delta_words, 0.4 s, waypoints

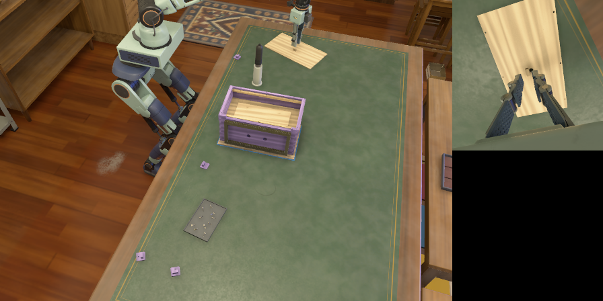R 344 1177 1678, -1 100 -1, 65 1 76, 22. Base. Camera 2000, 0 77 64, 100 1 0

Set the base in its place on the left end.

R down 37 away 2 tipaway 0 B500500500
